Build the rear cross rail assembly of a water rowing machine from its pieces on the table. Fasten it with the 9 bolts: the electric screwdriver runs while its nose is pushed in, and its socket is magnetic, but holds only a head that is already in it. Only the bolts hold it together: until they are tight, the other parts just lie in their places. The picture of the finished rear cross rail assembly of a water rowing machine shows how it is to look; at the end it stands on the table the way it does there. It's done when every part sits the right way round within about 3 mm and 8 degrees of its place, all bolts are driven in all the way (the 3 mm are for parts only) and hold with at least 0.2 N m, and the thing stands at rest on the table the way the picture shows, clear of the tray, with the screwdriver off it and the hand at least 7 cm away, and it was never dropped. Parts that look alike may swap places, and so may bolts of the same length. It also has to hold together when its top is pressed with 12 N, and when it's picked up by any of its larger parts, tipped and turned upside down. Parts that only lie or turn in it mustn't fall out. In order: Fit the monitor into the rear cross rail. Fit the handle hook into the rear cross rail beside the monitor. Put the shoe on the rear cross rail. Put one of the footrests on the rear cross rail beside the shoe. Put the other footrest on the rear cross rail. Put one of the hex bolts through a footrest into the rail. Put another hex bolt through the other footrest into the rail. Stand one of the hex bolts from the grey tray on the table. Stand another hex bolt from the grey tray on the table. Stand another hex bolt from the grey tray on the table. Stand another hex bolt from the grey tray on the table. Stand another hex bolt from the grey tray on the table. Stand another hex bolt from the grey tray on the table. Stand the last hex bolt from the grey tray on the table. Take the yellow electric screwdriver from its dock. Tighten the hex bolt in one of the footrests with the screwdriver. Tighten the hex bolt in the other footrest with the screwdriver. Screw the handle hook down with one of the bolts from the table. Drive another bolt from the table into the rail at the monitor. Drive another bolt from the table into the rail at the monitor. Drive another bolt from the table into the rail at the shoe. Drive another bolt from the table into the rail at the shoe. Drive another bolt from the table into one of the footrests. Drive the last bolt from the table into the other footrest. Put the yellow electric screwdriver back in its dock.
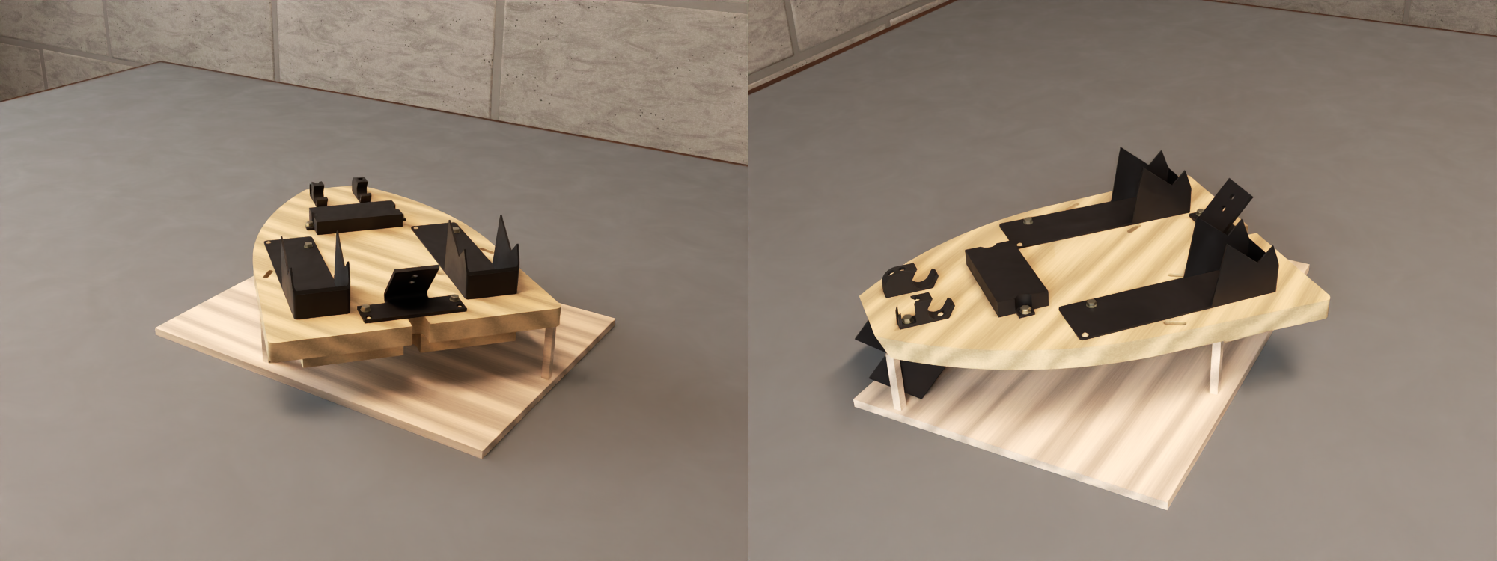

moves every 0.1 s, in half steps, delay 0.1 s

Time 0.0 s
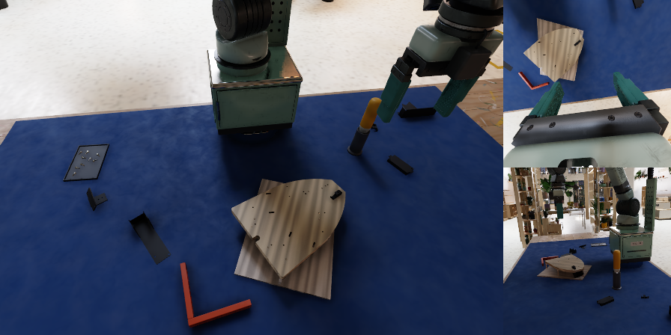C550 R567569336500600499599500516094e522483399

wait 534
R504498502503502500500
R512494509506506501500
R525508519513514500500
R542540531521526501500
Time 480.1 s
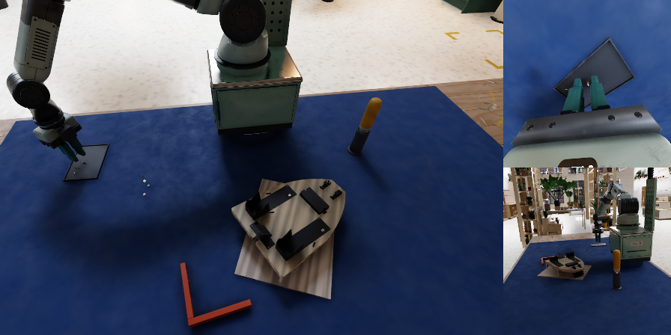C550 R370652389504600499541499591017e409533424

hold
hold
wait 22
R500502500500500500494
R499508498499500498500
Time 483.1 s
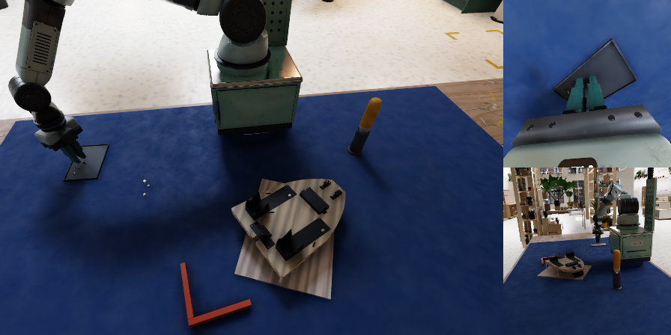C550 R370655389505600498541500591011e408535424

R500514500
R500512500
R500508500500500500489
R500504500
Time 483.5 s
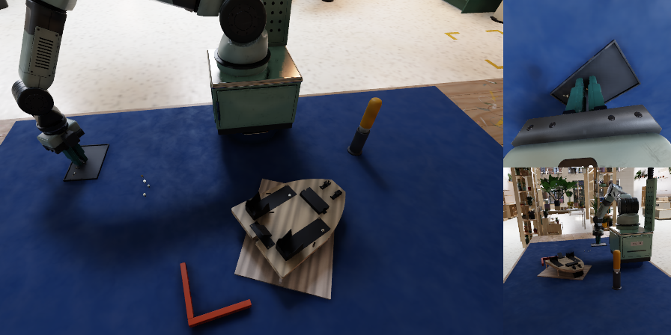C550 R370658389505600498541500591011e408537424

hold
hold
hold
hold
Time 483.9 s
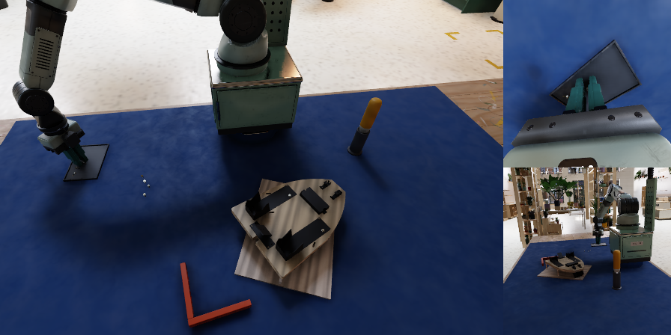C550 R370658389505600498541500591009e408537424

hold
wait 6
Re501496494
hold
hold
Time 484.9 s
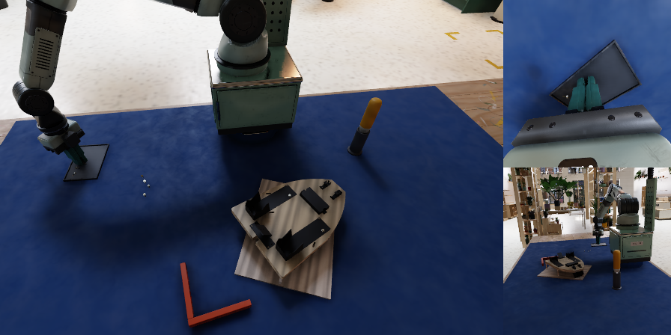C550 R370658389505600498541500591006e408537423

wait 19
R502498499
R503484498
R505468493501502504500
R520458480508508517500
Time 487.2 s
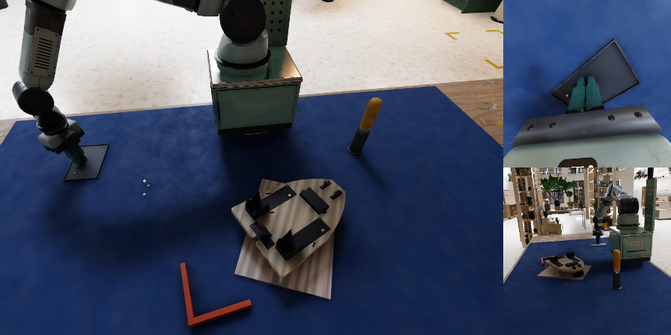C550 R370656388505600498541500591006e409534422

R538456465515514532500
R551466458520518538500
R552476459521518537500e595452343
R556484458523518538500e609478341
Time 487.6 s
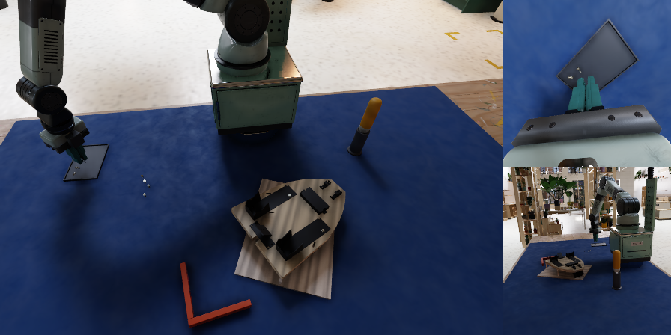C550 R378648381483598509550501586006e425519395

R556488464525520539500e618500346
R560490466528520539500e629522353
R565492469532520541500
R577492465536522546500
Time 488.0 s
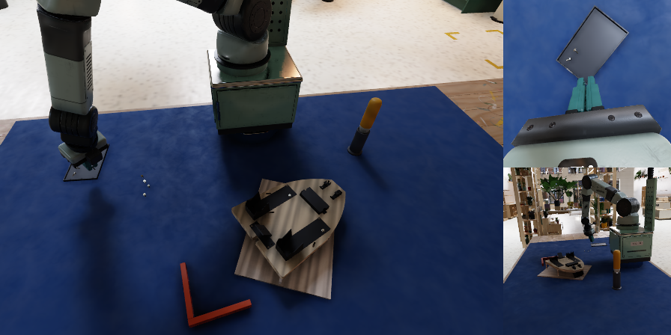C550 R390645373460587530562501579006e452522365

R583494470542524546500
R587500475545526544500e597592426
R588514482545526541500
R579526487543522535500
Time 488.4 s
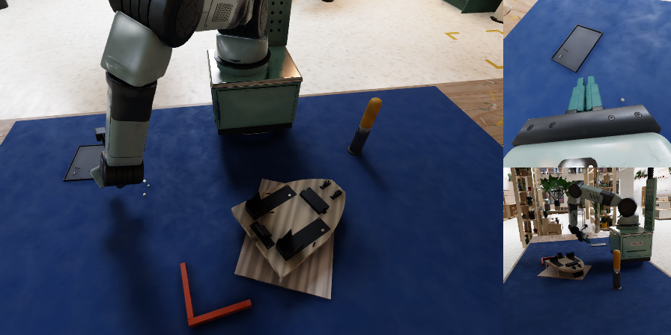C550 R408644367444557559574502568006e474540348

R558538493530516522500
R530544499516508510500
R510532503
hold
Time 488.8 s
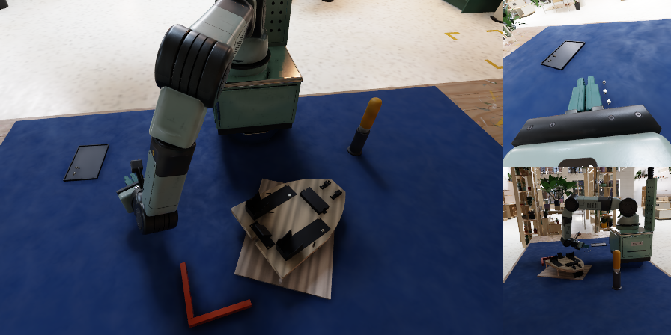C550 R417652366443537573579502561006e479557344

hold
hold
hold
hold
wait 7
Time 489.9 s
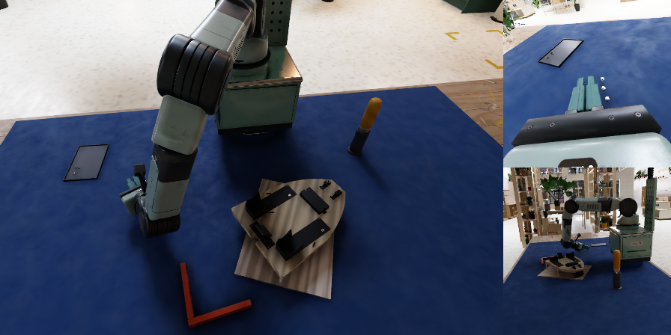C550 R417652366443537573579502561006e479557344

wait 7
R500504500503502500500
R500508500
R500510500
R500506500501500502500
R500504500
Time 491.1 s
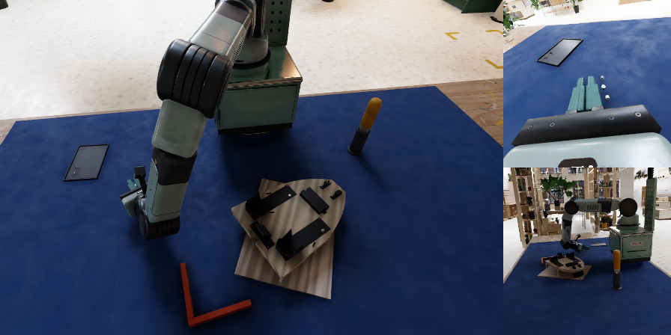C550 R417654366443536574580501560006e479559344

hold
hold
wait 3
R500500500499500498514
R500500500499500498508
